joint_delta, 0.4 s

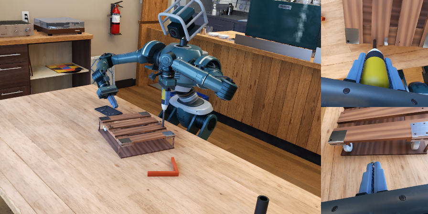R joints 62 57 -73 110 -65 52 -54, 419 -95 93, -1 79 -61, 100 -1 -2, 2. L joints 92 57 -70 123 -77 108 -136, 358 227 215, -1 1 -100, -41 -91 -1, 35. Torso joints 300. Base. Camera 1506 1363 803, -65 -66 -36, -73 68 8

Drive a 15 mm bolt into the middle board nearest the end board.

R491499505502500484484498 L495502498502495494498465 B500500500
